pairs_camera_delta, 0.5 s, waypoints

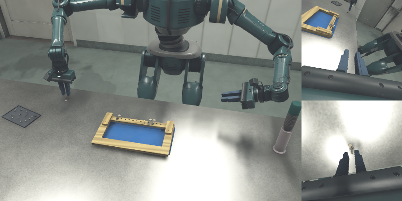R -409 -38 1360, 0 80 61, -97 -13 18, 16. L 305 -14 1169, -87 8 49, 29 -71 64, 16. Base. Camera 832, 0 -80 -61

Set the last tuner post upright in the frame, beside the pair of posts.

R: position x=+0 y=+15 z=+12 | L: position x=+0 y=+0 z=+0 rotation rx=+0.1 ry=+0.1 rz=-0.1 | base forward=+0 left=+0 turn_left=+0.0
